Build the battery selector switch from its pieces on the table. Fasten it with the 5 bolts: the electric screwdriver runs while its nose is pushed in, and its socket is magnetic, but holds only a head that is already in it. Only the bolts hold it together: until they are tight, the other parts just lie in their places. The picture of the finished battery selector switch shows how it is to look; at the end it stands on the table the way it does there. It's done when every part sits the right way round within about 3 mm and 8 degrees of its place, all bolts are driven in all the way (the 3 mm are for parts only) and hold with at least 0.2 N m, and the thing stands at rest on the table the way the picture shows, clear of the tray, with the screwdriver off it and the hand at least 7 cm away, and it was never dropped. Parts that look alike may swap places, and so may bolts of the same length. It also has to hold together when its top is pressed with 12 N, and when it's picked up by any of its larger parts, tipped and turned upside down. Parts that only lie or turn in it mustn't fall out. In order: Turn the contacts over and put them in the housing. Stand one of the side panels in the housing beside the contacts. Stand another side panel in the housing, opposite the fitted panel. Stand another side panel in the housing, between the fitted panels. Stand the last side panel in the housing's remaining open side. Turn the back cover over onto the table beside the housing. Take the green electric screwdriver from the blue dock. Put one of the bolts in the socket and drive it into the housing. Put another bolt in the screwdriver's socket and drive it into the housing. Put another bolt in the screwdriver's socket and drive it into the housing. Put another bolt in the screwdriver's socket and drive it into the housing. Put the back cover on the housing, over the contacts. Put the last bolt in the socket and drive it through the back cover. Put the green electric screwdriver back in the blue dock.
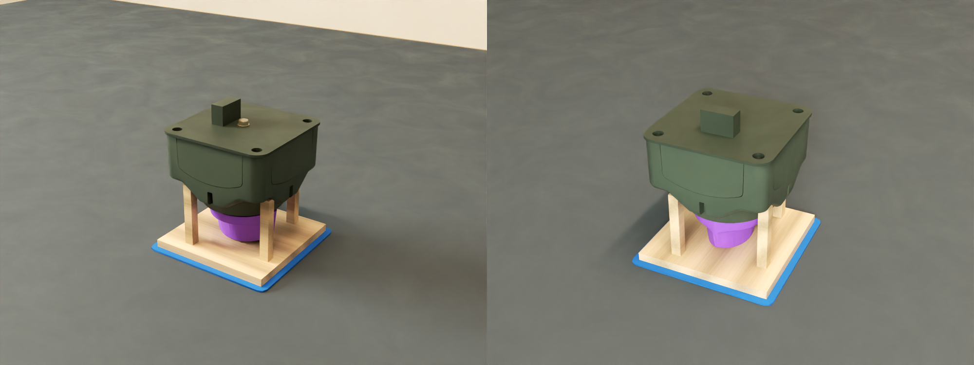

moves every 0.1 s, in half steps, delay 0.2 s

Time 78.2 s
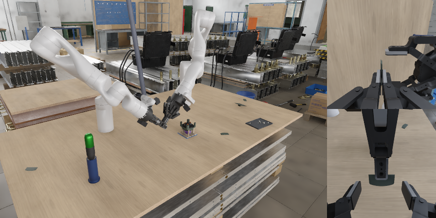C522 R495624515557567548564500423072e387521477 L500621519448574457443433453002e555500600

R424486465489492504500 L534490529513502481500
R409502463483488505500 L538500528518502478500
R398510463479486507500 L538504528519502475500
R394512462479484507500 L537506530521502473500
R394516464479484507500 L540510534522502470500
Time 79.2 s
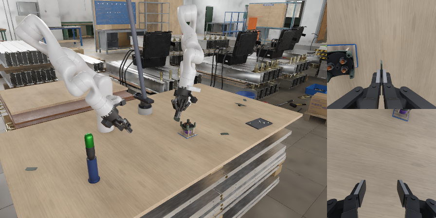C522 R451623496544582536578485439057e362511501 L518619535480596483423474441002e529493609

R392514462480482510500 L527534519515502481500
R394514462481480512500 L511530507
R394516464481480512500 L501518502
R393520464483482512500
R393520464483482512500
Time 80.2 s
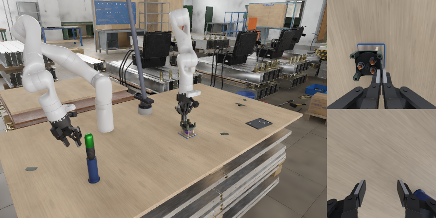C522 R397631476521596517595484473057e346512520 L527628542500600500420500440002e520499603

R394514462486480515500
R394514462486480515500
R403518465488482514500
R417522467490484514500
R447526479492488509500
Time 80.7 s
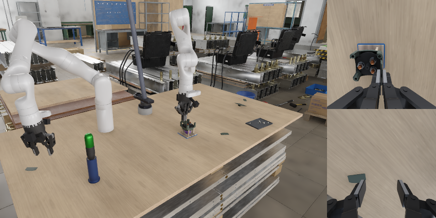C522 R365636464507600506600494494057e339516524 L527627542500600500420500440002e520499604

R476528491495494506500
R495520497
hold
hold
hold
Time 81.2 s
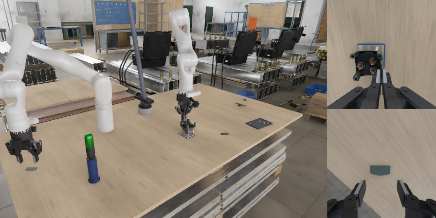C522 R353642459500600501600500503057e336520524 L527627542500600500420500440002e520499603

hold
hold
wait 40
L500502500
L500504500
L500506500
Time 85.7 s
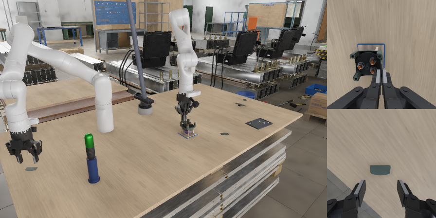C522 R353642459500600500600500503057e336520523 L527628542500600500420500440002e520499603

L500506500
L500504500
L497504499
hold
L498502501
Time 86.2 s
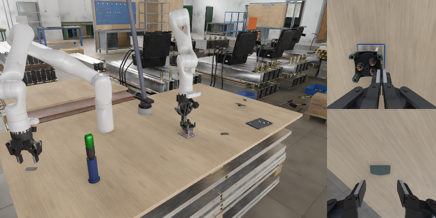C522 R353642459500600500600500503057e336520523 L527629542500600500420500440002e520499603

L500502500
L499500498
L500500500
L501500502
hold
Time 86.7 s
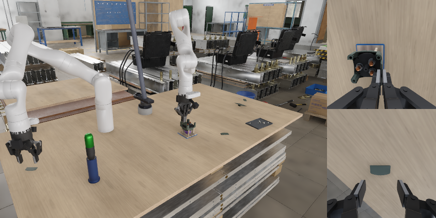C522 R353642459500600500600500503057e336520523 L527629541500600500420500440002e520500603

L503498501
hold
L502500499
L499500498
hold
L499502498
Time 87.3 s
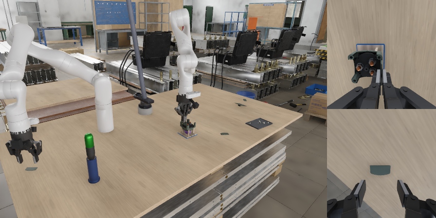C522 R353642459500600500600500503057e336520523 L527629542500600499420500440002e520499603

L500504500
hold
L500502500
L500502500
L500506500
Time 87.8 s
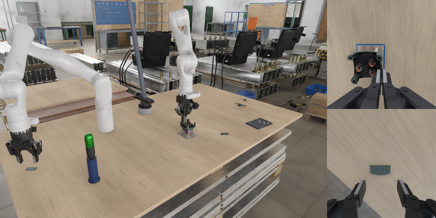C522 R353642459500600500600500503057e336520523 L527630542500600500420500440002e520500602

L500508500
L500508500
L500508500
L500508500
L500508500
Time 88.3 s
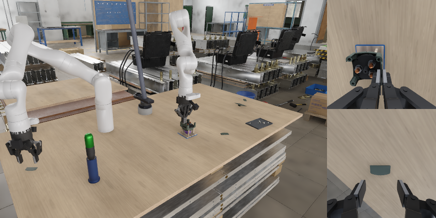C522 R353642459500600500600500503057e336520523 L527631542500600500420500440002e520500601

L500508500
L500506500
L499504498
L499504498
hold
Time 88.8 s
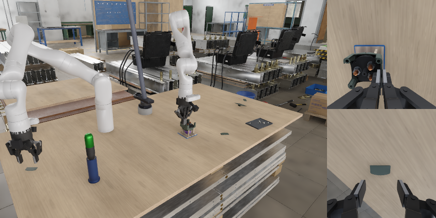C522 R353642459500600500600500503057e336520523 L527633542500600500420500440002e520501600

L500502500
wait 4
L500502500500500500514
hold
hold
hold
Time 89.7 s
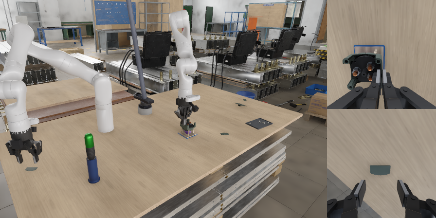C522 R353642459500600500600500503057e336520523 L527634541500600500420500440002e519501600

L505504503500500500488
hold
hold
L498500501500500500500
hold
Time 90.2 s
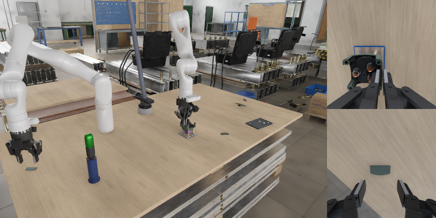C522 R353642459500600500600500503057e336520523 L527634541500600499420500440007e520502600

hold
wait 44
R500510500
R499522503
R498536507
R495542506
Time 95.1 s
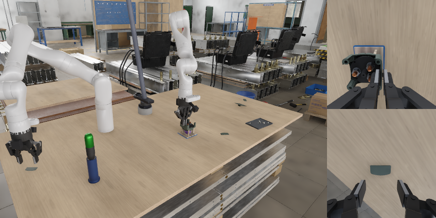C522 R353643459500600500600500503057e336520523 L527634541500600499420500440006e520501600

R499540504
R499530503
R500516500
R500506500500502500500
hold
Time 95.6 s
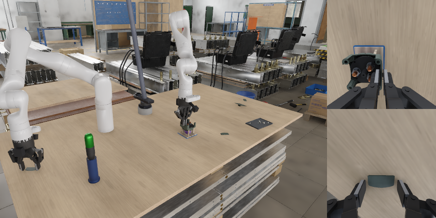C522 R353652460500600500600500503057e334525520 L527634541500600499420500440006e520501600

R500500500498500501460
R500500500498500501460
R500500500500500500460
R498502501500500500490
R501506502500500500490
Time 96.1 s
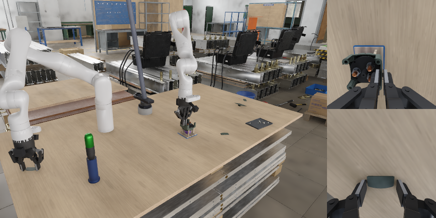C522 R353652460500600500600500503046e333525521 L527634541500600499420500440006e520501600

R501504502500500500490
R501504502502500499490
hold
hold
hold
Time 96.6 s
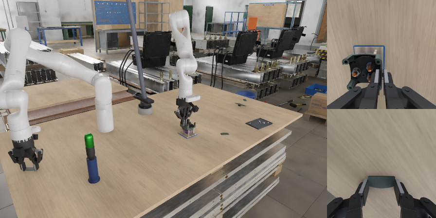C522 R352652460500600500600500503046e333525521 L527634541500600499420500440006e520501600

R501504502500500500500
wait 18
R501498502
R501486502
R504466501500502500500
R509444503
R533446513505506494500
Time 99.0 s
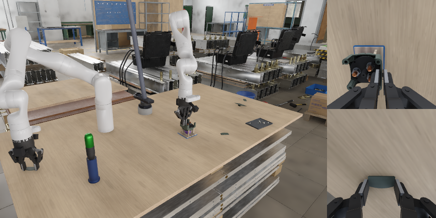C522 R353652461500600500600500503046e334525521 L527634541500600499420500440006e520501600

R564462524508512491500
R590480535511516488500
R599486536513518488500
R602486537513518488500e516490485
R606488538515518487500
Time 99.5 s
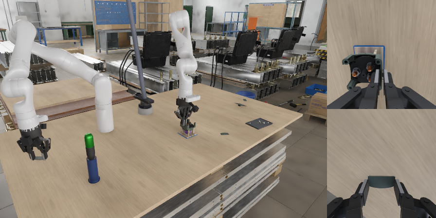C522 R362640464504600503600496496046e339516524 L527634541500600499420500440006e520502600

R604488539513518488500
R602486537515518487500
R602488537515518487500
R602490537515516487500
R600490538515516487500
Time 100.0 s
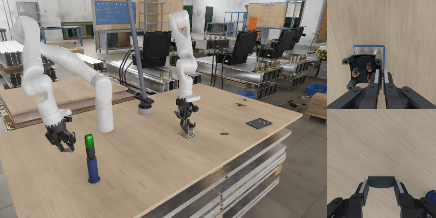C522 R392637476517598514596487476046e345513519 L527634541500600499420500440006e520502600

R600488540515518489500
R602486537515518489500
R603488535515518489500
R602488533518516490500 L500494500
R602488531518516490500 L500484500
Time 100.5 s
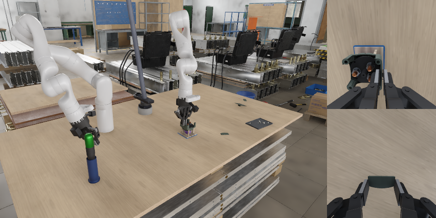C522 R419633487529593524590483459046e352511511 L527634541500600499420500440006e520502600

R602486533518516490500 L497468497497500503508
R603486535518516490500 L489456491494500508500e508478527
R604486537518516490500 L476452482486498517500
R602488539518516490500 L462458472479498527500
R602486539519516492500 L454466466475498535500
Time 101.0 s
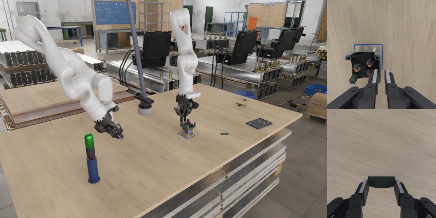C522 R446630496539586533581485444046e362512500 L526628541497600497420496440015e521499604

R602484537519516492500 L452468460472496538500
R601486536520514492500 L453470462473496536500
R603490535520514492500 L461472464475498533500
R596490533519514492500 L465478467476498531500
R580490529517512493500 L467480468480498529500
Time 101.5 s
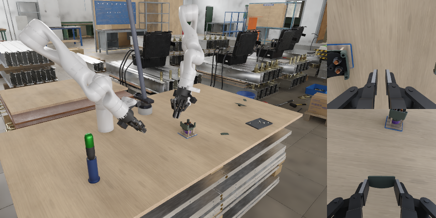C522 R473626507549576542572492431046e374516487 L514618532471592475427462443014e534492610

R563492522513510494500 L463488470481498527500
R549494516509506495500 L464500465484498522500
R532496509508504498500 L468510472488498516500
R515500502 L479516479
R504500499 L490516488
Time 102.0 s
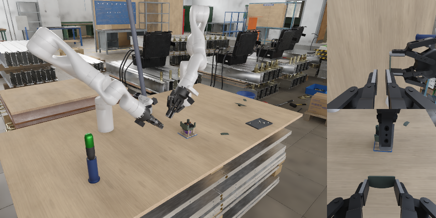C522 R492624514556569547565498424046e385522477 L506614524453579460439438450014e549494607

hold
L499500498
R500500500
hold
hold
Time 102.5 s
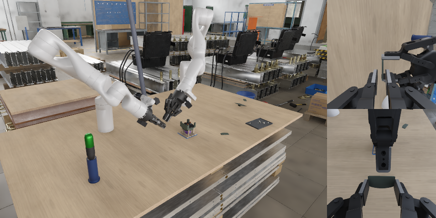C522 R494624515557567548564500423046e386523476 L502617520449575457442433452014e553497604

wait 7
L497504499
L492510496
L488516495
L486516494
L488514495
hold
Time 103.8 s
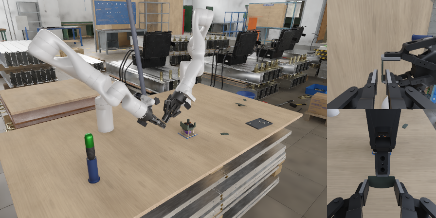C522 R495624515557567548564500423046e386523476 L501619519449575457443433452014e553499602

L497500499
hold
L500500500500500500494
L500500500
hold
hold
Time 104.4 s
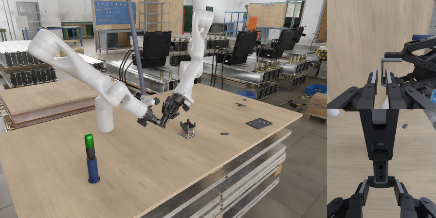C522 R495624515557567548564500423046e386523476 L499621519449575457443433452014e553500600

L500500500500500500494
hold
hold
hold
hold
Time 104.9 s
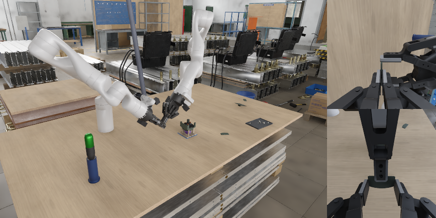C522 R495624515557567548564500423046e386523476 L499621518449575457443433452002e553500600

hold
hold
hold
hold
hold
R499498498500500500526
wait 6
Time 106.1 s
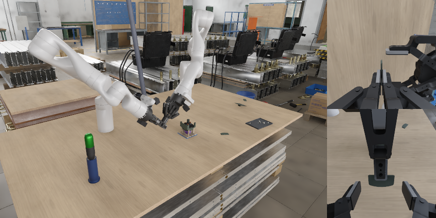C522 R495624515557567547564500423072e386523476 L499621519449575457443434452002e553500600

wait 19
L501498502
L508490506
L518482511
L534480523504500492500
L545486538512502484500
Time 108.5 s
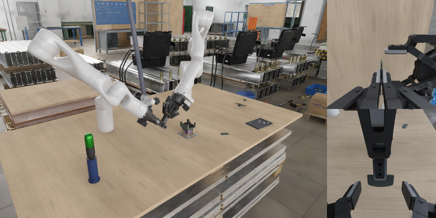C522 R495624515557567548564500423072e386523476 L499621519449575457443433452002e553499601

L550494545514502479500
L554504546518502476500
L557508547521502474500
L561506548522502470500
L569510552523502468500
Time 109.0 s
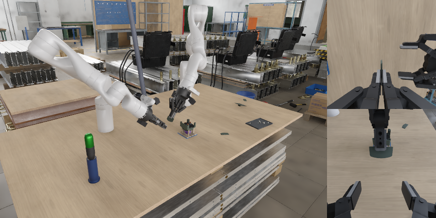C522 R495624515557567548564500423072e386523476 L509617527457583463435444448002e545492610

L574512555525502465500
L576514556527502464500
L574518557527502464500e445510492
L566526551525502467500
L550532541519502473500
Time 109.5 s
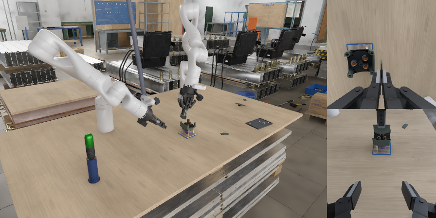C522 R495624515557567548564500423072e386523476 L526619541480596482424473441002e533490614

L528532523512502484500
L511528509
L502516499
hold
L500500500
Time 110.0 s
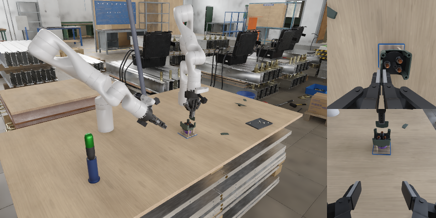C522 R495624515557567548564500423072e386523476 L539627551501600498420500440002e526494609

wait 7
L500502500
L500504500
L501506502
L501506502
hold
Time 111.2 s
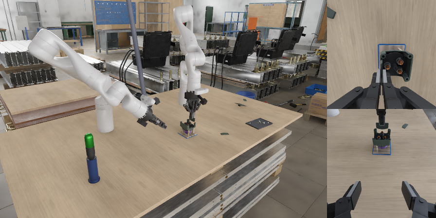C522 R495624515557567548564500423072e386523476 L539628551501600498420500440002e526494609

L502504499
hold
L500504500
L500502500
hold
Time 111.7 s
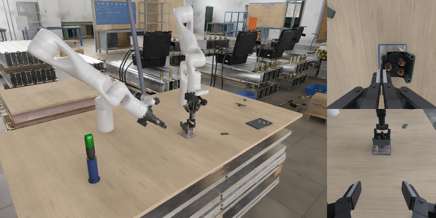C522 R495624515557567548564500423072e386523476 L539629551501600498420500440002e526495608

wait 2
L499500498
hold
L497502499
L498502501
L499500503
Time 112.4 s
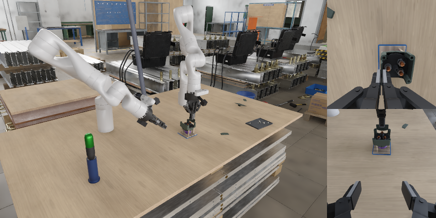C522 R495624515557567548564500423072e386523476 L539629551501600498420500440002e526495608

hold
L501500502
hold
L501502502
L500504500
L500506500
